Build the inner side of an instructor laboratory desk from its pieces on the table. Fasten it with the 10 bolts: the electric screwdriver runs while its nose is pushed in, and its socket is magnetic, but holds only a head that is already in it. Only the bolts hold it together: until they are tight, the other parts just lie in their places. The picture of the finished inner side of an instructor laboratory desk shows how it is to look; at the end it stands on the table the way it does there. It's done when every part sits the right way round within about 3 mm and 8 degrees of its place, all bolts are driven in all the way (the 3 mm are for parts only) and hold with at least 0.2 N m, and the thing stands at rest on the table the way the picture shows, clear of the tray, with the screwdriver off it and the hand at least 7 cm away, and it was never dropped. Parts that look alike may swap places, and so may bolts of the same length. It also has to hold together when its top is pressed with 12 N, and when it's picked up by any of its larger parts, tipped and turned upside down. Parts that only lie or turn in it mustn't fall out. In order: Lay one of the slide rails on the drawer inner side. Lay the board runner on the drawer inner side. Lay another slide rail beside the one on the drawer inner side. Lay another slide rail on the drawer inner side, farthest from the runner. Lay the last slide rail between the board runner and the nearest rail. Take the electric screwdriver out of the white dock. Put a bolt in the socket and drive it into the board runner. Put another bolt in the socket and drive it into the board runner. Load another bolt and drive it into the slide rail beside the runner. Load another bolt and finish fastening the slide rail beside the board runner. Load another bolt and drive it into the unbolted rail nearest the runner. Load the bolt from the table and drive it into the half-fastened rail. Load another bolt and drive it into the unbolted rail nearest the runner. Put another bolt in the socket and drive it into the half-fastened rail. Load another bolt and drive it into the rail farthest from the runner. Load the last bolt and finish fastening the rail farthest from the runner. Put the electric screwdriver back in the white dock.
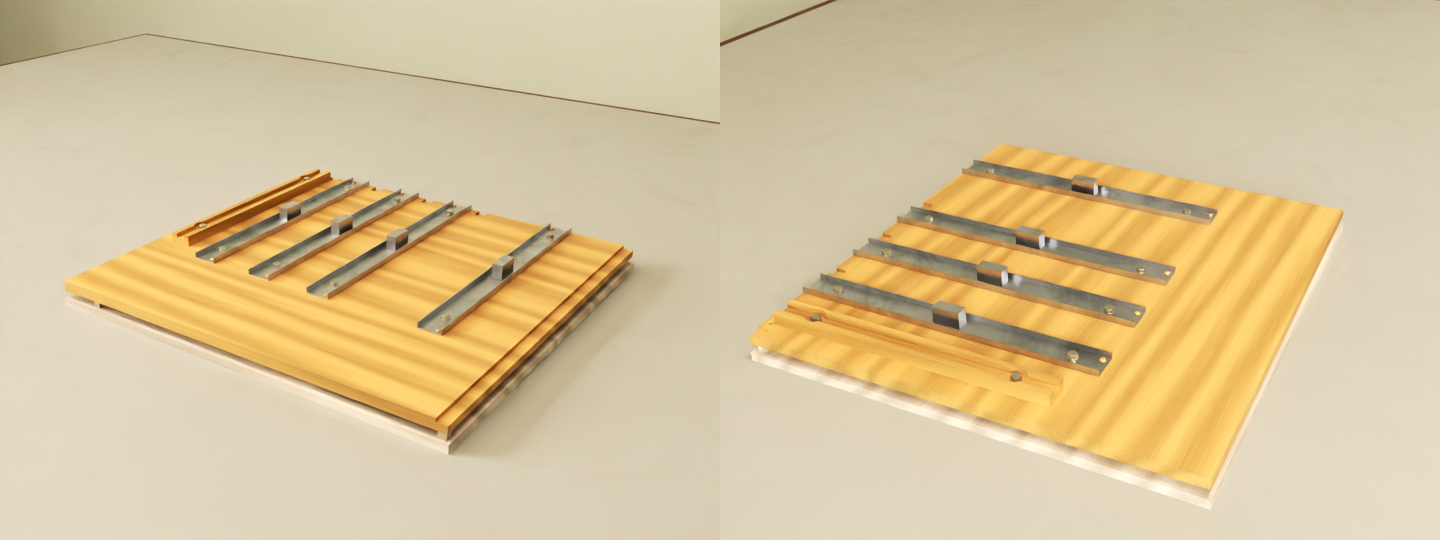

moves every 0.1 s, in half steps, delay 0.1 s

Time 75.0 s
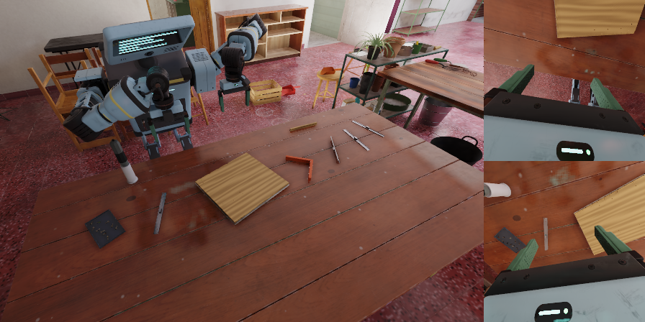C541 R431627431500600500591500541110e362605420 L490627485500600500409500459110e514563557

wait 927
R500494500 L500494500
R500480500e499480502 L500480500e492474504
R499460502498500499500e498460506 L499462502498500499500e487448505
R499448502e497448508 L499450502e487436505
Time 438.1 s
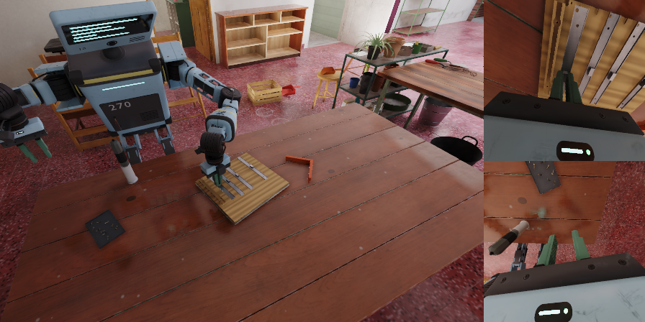C541 R329624398500600500422500437030e258593418 L471680417501600499576500565007e483622494

L501522506
L499518502
L498514499
L500510500
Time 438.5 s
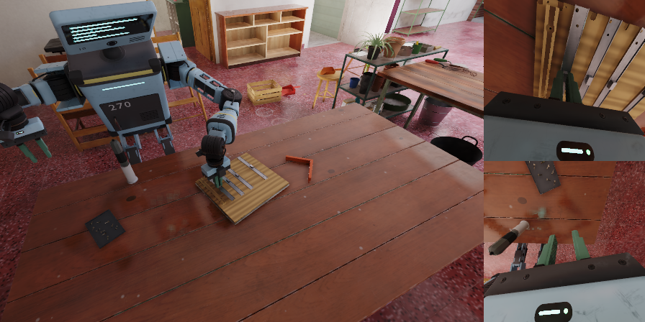C541 R329624398500600500422500437030e258593418 L471685419500600500576500565007e484625496

L500508500
L500508500501500498500
hold
hold
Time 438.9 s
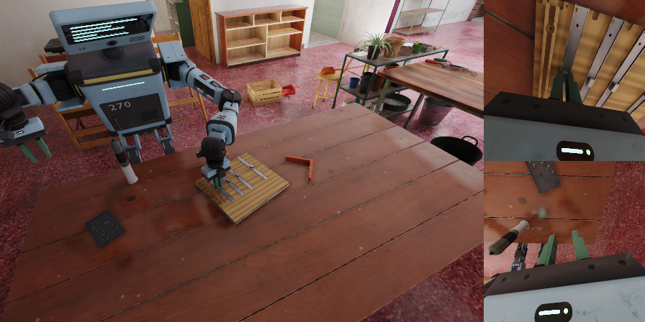C541 R329624398500600499422500437030e258593418 L470687419500600500576500565007e483625495

hold
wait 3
Le488538506
hold
hold
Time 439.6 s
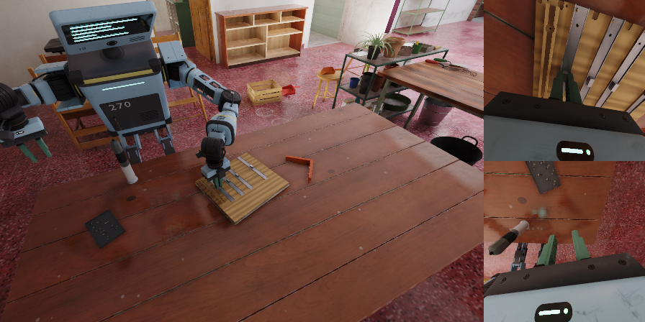C541 R329624398500600500422500437030e258593418 L471687419501600500576499565007e482628495

hold
L500504500
L500502500500500500515
L500502500500500500509
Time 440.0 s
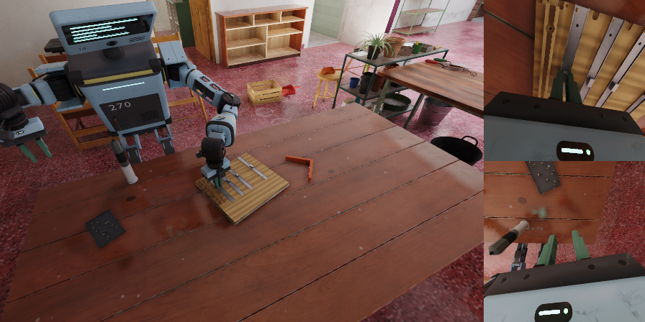C541 R329624398500600500422500437030e258593418 L471687419501600500576499565007e482630496

hold
hold
hold
hold
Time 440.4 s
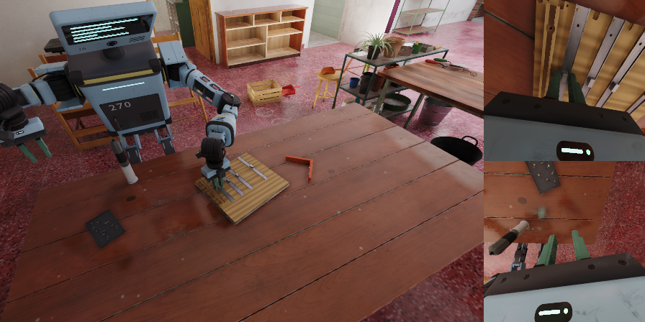C541 R329624398500600500422500437030e258593418 L471687419501600500576499565016e482630496

L500498500
L500488500
L501474498500500500505
L509462491
L517454480500500500506
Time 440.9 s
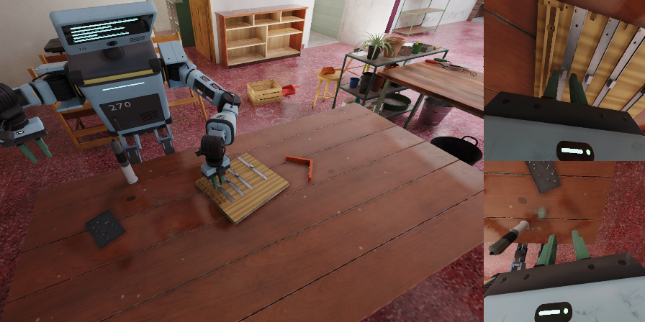C541 R329624398500600500422500437030e258593418 L471683419501600500576499565021e482629496

L523454470
L530458465500500500503
L526468470
L517480480
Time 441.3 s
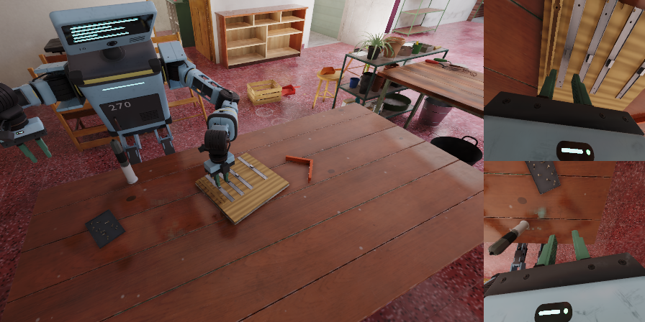C541 R329624398500600500422500437030e258593418 L476673412501600500576499565030e481623490

L507490490
hold
hold
hold
Le488526499
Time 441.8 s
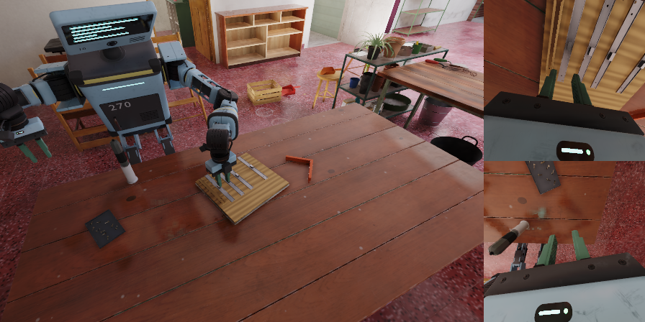C541 R329624398500600500422500437030e258593418 L478671411501600500576499565030e479621488

hold
hold
hold
hold
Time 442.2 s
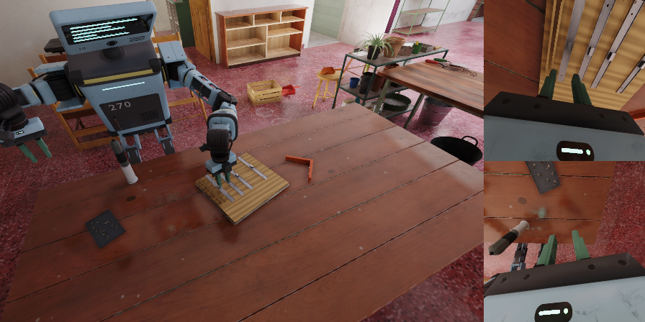C541 R329624398500600500422500437030e258593418 L478671411501600500576499565030e478624487

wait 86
R500500500500500500504 L500500500500500500504
R505506496 L494496501500496500500
R515514489500498500509 L483490503500488500500
R528528478 L467480509500478500500
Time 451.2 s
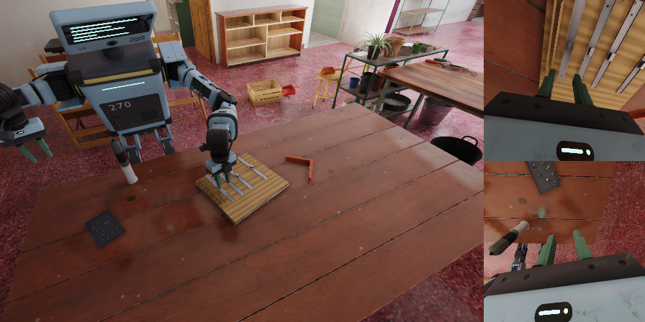C541 R329624397500600499422500437034e258593418 L477671411501600500575499566034e478624487

R541544470500496500511 L448470515500466500504
R551554462500494500500 L433458519500454500500
R558560455500496500511 L422452521500448500504e507484500
R564562454498496499500 L413450522499444502500e511462498
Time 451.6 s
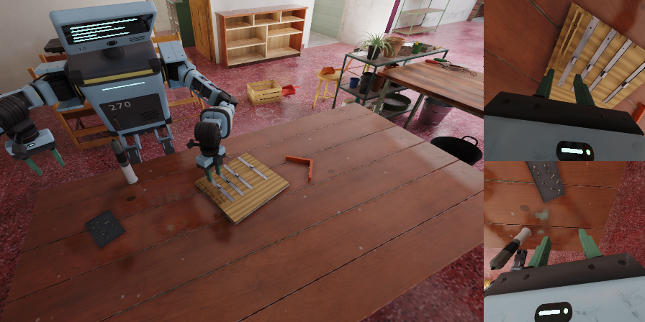C541 R338633391500600500424500435055e266596413 L467665414501600500557500582038e478626488

R564564457498494499511 L411448526499442502504e510452492
R563562456498494499500 L412446528502442501500e506446487
R561566455500494500512 L412448528502442501503e501442484
R563562452498494499500 L412448524500442503500e497434481
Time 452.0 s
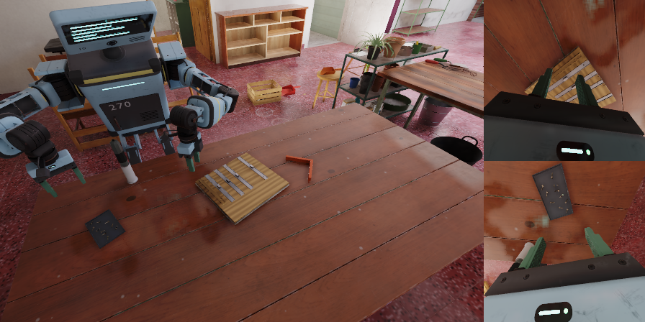C541 R351647381500600500427500432077e280602408 L448653419501600499517500599046e480616487

R563562452498494499508 L414452525500442503503e492428480
R558556455 L412456528502442501500e483440476
R552550463497496500504 L409456529502442501503e475456470
R541540473 L406464527500442503500e467464467
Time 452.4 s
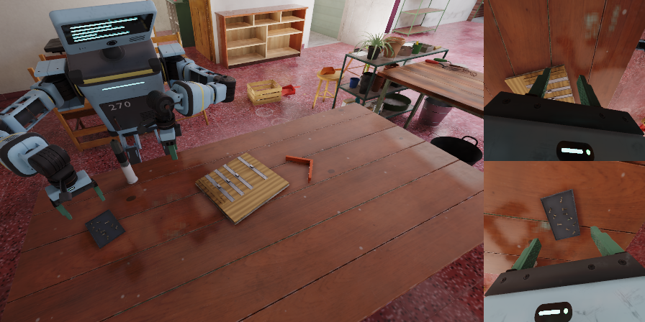C541 R365660371500600500429500429097e296607406 L429643425501600499473501596052e478602482

R525526481498498499500 L406468527499442502503
R514510488498498499500 L403470527500442500500e456458465
L401480530502442501500e452454464
L403480530500440500500
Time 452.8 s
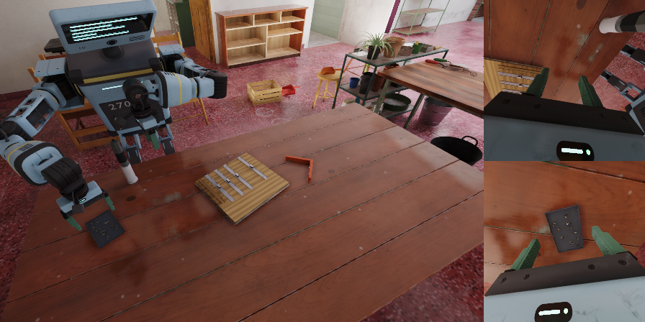C541 R371667367500600500431500428101e305609406 L408636432501600500434501575058e470594475

L406480529500442500504
L406480527500442503500
L406482527500442503500e433470470
L412482524500446500500
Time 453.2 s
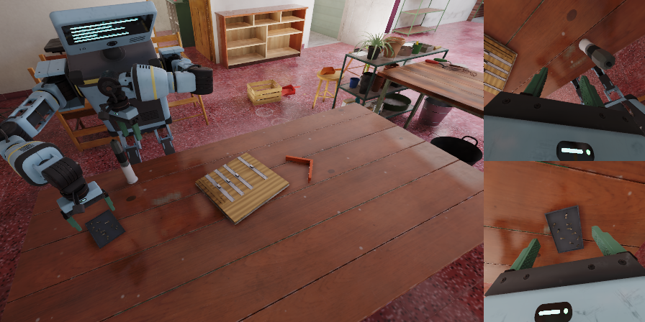C541 R371667366500600499431500428101e305610406 L386631438501600500408501540062e457587467

L423484522499454502500
L444492517500466503500
L465490508500478500505
L481494503500488500500
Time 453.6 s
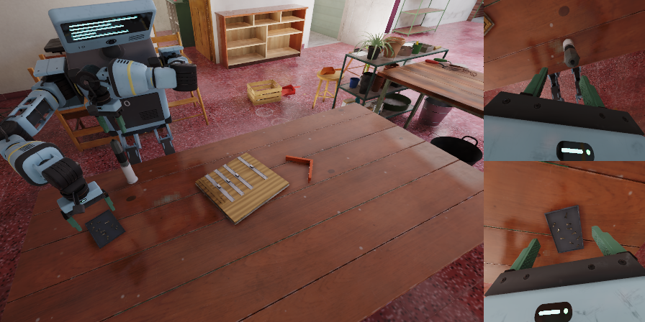C541 R371667366500600500431500428101e305609406 L370628443500600500400500506062e444582462

L492498501499494502497
hold
hold
hold
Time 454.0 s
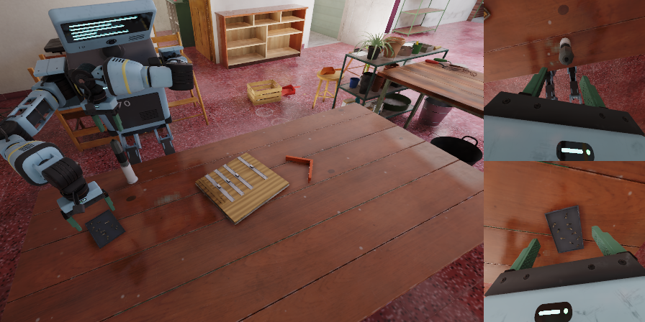C541 R371667366500600499431500428101e305609406 L367627444500600500400500500064e441581462

hold
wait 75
R500500500500498500492 L500504500500500500497
R495504504500490500500 L501514496500500500507
R487508508500482500479 L501526491500500500495
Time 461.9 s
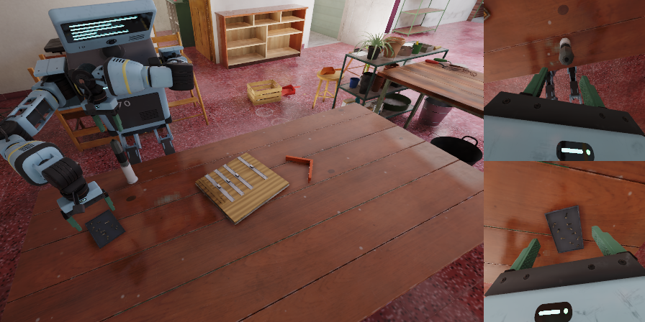C541 R371667366500600499431500427101e305609406 L367627444500600500400500500061e442581462

R479512512500474500500 L500542486
R475514514500468500467 L499554480501500498496
R475516514500466500500 L499560480
R475516514500468500460 L500558483
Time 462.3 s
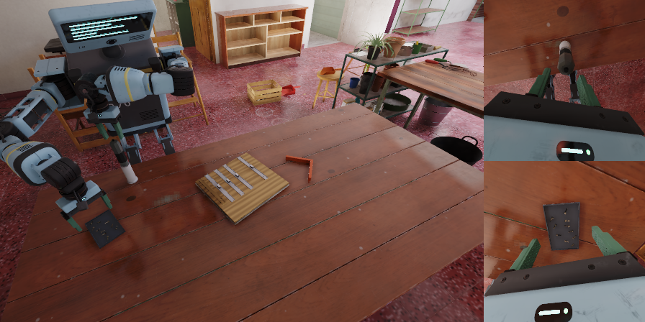C541 R367669369500600499446499416096e299610406 L367636441500600500400500500052e441586461

R477514516500468500500 L501550491
R477514516501466498475 L501542496
R475514514501466498500 L501536498
R475514514502466501487 L500532500499500502503
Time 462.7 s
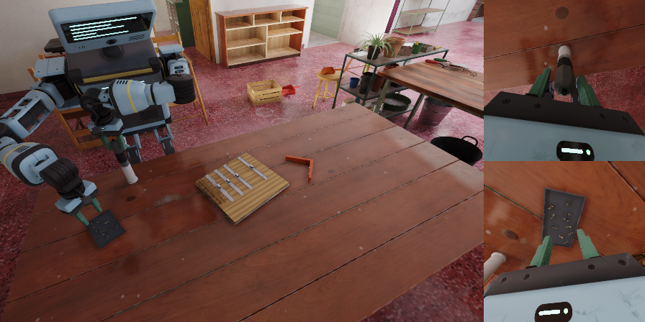C541 R362672372501600499469499405042e293611407 L367647438501600500400501500052e441593460

R477514516502468501500 L500524500
R477516516500468500488 L500516500500500500460
R477516516500466500500 L500508500500500500460
R475516514500468500493 L500502500500500500460
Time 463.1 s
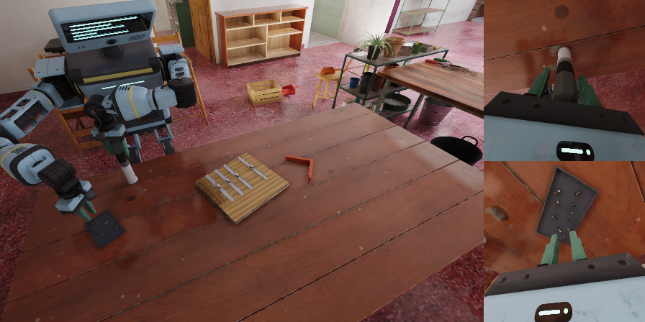C541 R357676376501600500495500400017e287612408 L367653438500600500400500500047e441596460

R478522514500472500500 L500500500500500500466
R483530510500478500500
R491530506500486500500
R496526502
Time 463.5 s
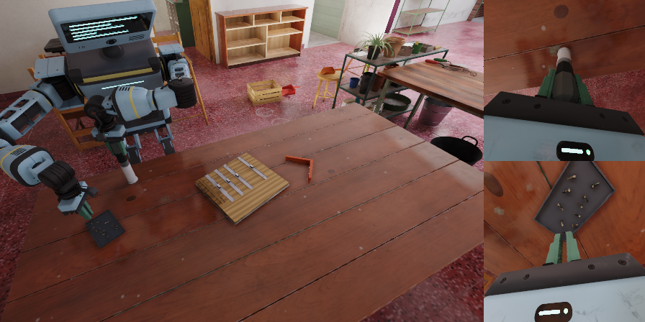C541 R352681379501600499516499401010e282614409 L367653438500600500400500500034e441596460

R500514500
R502504501500502500503
R500500500500502500503
R500500500500500500496
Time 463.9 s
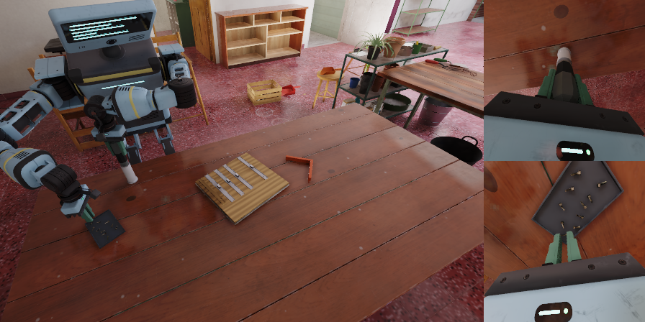C541 R352684379500600500518499402013e282616410 L367653438500600500400500500034e441596460

hold
hold
hold
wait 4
Re498536506 Le496588499
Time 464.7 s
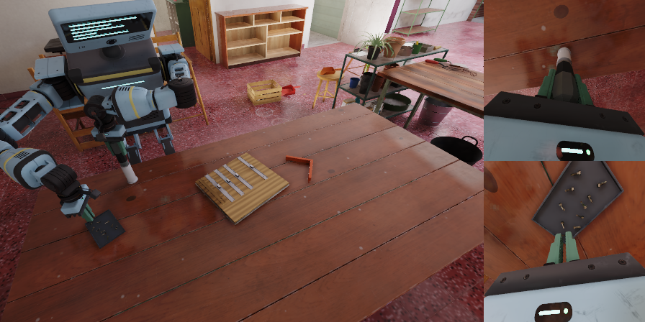C541 R352684379501600500518499402008e282616410 L367653438500600500400500500034e441596460

hold
hold
hold
hold
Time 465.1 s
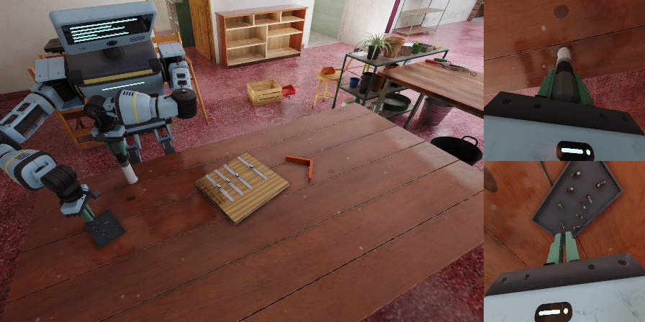C541 R352684379501600499518499402008e281620410 L367653438500600500400500500034e441607460

hold
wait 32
R500502500 L500496500
R504512501 L500482500
R506522502 L500462500
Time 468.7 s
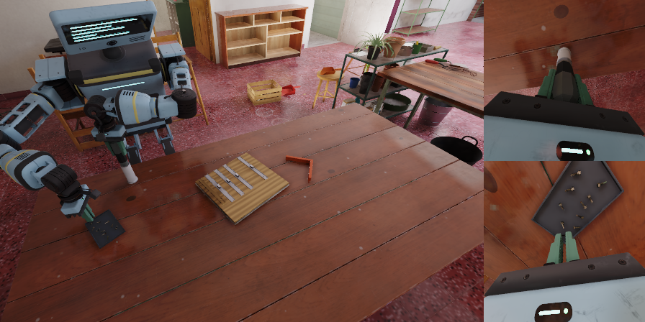C541 R352685379501600499518499402008e281620410 L367653438500600500400500500034e441607460

R506526502 L500440500
R504526501 L500428500
R503522502 L500422500
R502516501 L500424500
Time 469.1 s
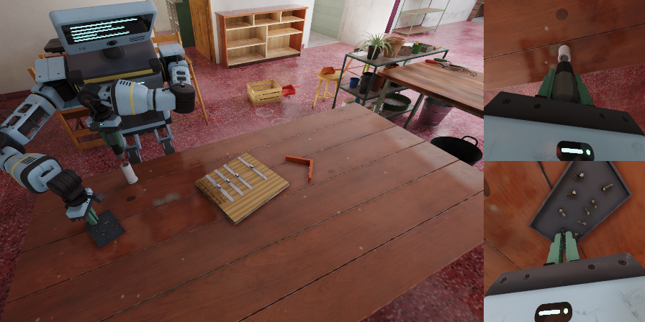C541 R353690379501600500518500402008e283623411 L367640438500600500400500500034e440602459

R500512500 L504426498
R500508500 L514430498500500503500
R500504500 L533442494499498509500
R500504500500500500493 L555462487498496513500
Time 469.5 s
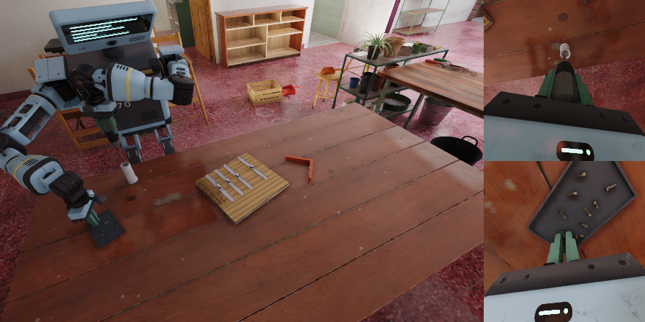C541 R353692379501600500518499402008e284624411 L370624438498600500400498500034e440593459

L579486482497496518500
L591502481496496519500
L595510479498494520500
L595510479500494522500
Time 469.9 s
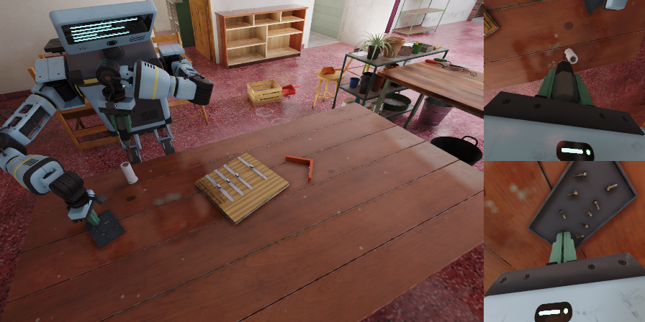C541 R353692379500600500518500402002e284624411 L387622434484599497401484497034e456597466

L597510480497494522500
L598510478497494522500
L597510480500496522500
L595510479500496522500
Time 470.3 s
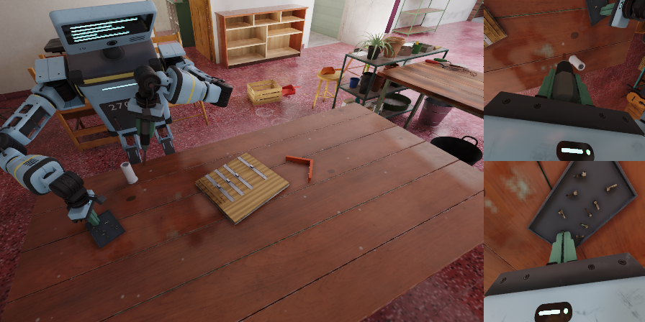C541 R353692379500600500518500402002e284624411 L409625429468595495406468493034e474606478

L595508479498494520500
L597508480498494520500
L597508480498494523500
L593508479500496522500
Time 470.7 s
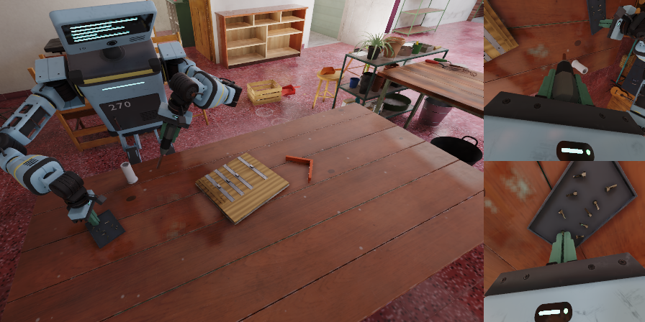C541 R353692379500600500518500402002e284624411 L430627425453588492413452490034e483613490

L586508482499496519500
L572506484499496516500
L551504490499496512500
L529502493500498507500
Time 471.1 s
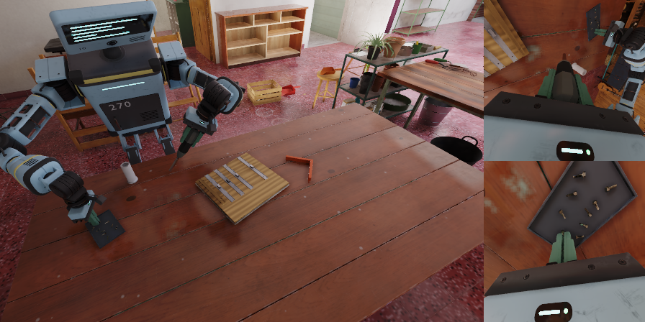C541 R353692379500600500518500402002e284624411 L448629421441580490421440488034e487616496

L512500496
hold
hold
hold
Re501538513 Le478536482
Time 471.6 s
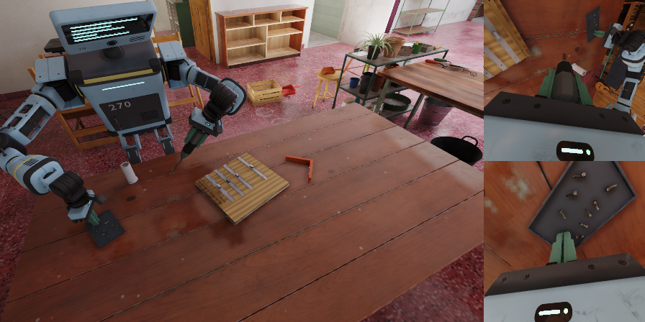C541 R353692379500600500518500402002e284624411 L450629421440579490422439487034e487616497

hold
hold
hold
R497502500 L500498500
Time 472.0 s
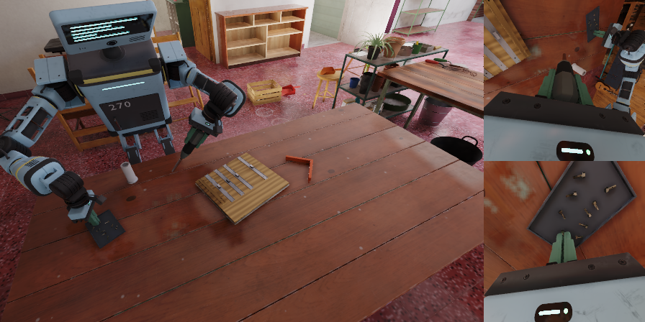C541 R353692379501600500518499402002e284628413 L450629421440579490422439487034e484621495

R499490502
R499472502
R509450504500500497500
R521440512502500494500
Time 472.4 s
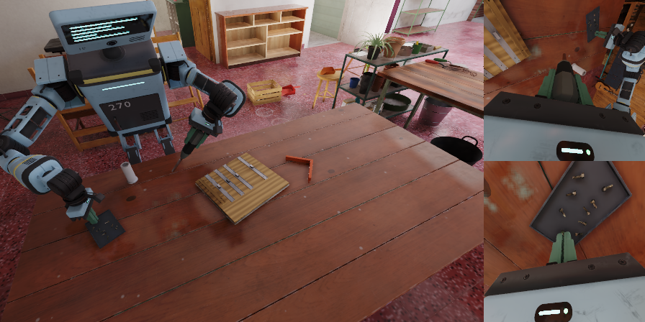C541 R353688379501600499518499402002e283627412 L450629420440579490422439487034e484621495

R545450527503502485500
R570468539504502476500
R586480548505500472500
R595482552506500470500
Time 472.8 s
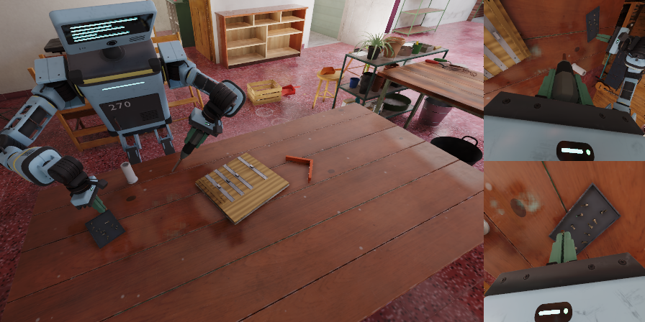C541 R365678386514599502517499401002e284626411 L450629421440579490422439487034e484621495

R599484554506500467500
R597486556506500467500
R596486555506500467500
R595486552506502467500
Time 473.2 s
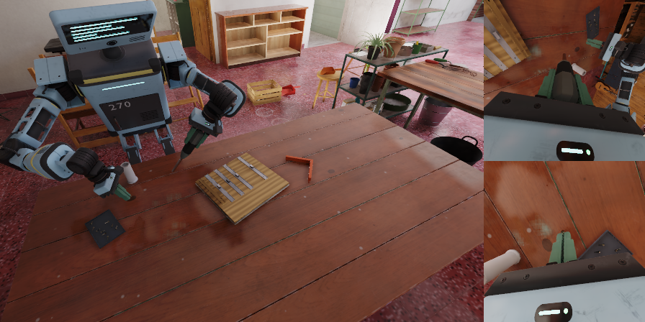C541 R387675398537593506517500401002e291631412 L450629421440579490422439487034e484621495

R597484553506502467500
R597484553506500467500
R590484553505500469500
R577484547504502473500
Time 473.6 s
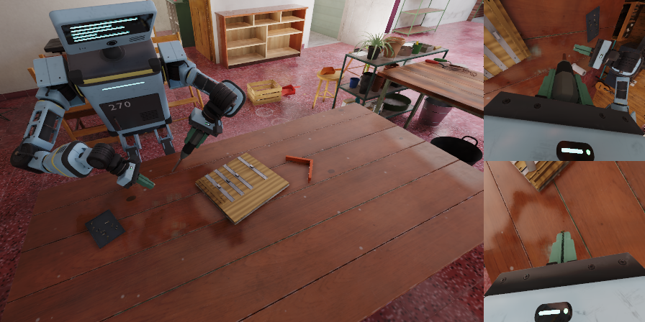C541 R408672410558581510516500401002e299638415 L450629421440579490422439487034e484621495

R556486535504500481500
R534492521502500487500
R516496509
hold
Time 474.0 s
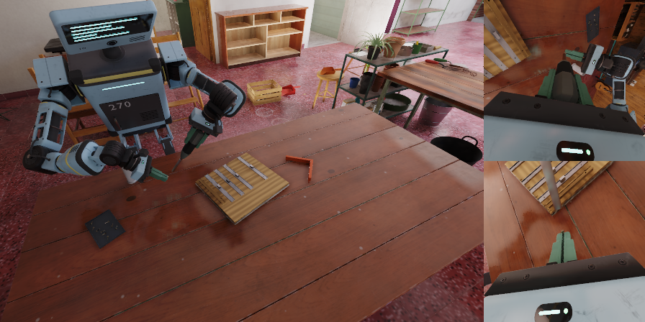C541 R419669416568572511516500401002e306642417 L450629421440579490422439487034e484621495

hold
hold
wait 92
R504496501
R512488501
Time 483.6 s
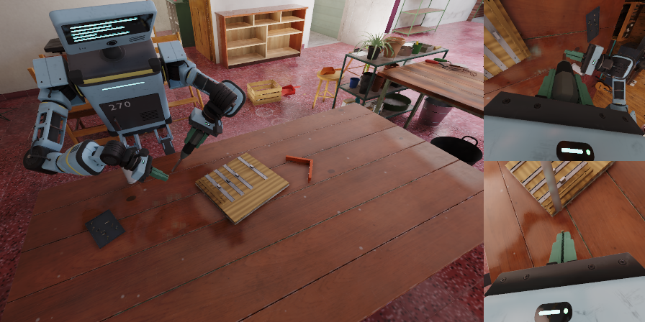C541 R419669416568572511516500401002e306643417 L450629421440579490422439487034e484621495

R517482500
R520478499
R519480501
R514482500
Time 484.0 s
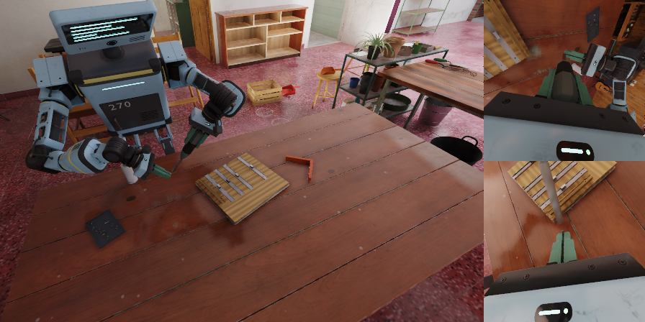C541 R423665416568572511516500401002e310641417 L450629421440579490422439487034e484621495

R512486501
R507488500
R506488502
R506488502
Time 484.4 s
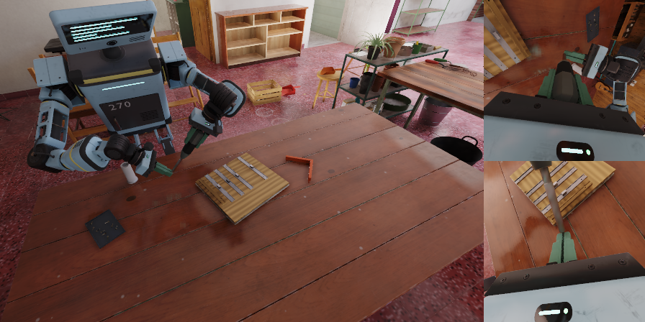C541 R425662416568573511516500401002e313639416 L450629421440579490422439487034e484621495

R508488503
R508488503
R508488503
hold
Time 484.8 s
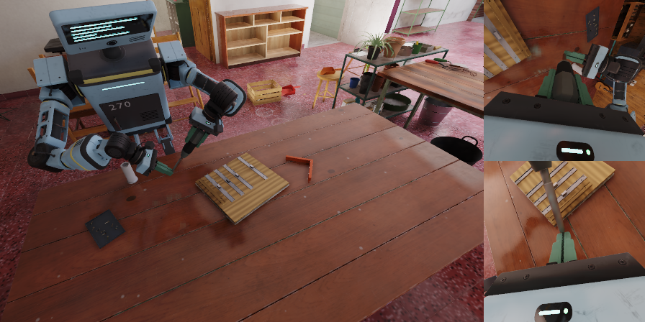C541 R426661416567573511516500401002e314638416 L451628421440579490422439487034e485620495

R506490502
hold
R502494501
R499500502
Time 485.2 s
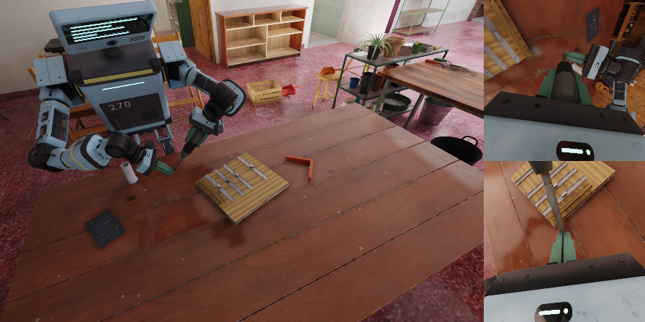C541 R426661416567573511516500401002e314638416 L451628421440579490422439487034e485620495

R497502500
hold
R500498500
hold
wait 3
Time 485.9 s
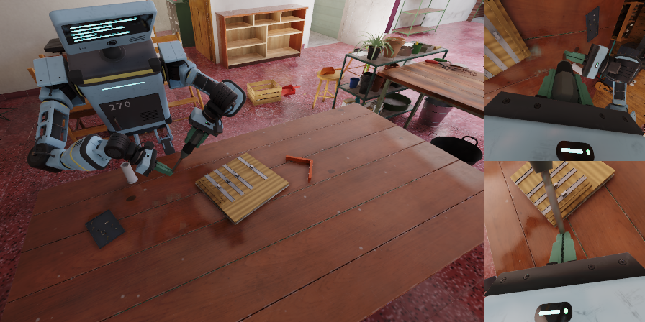C541 R426661416568573511516500401002e313639416 L450629421440579490422439487034e484620495

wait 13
R500502500501500498515
R499502502501500498507
R497504500500500500500 Le505492503
hold
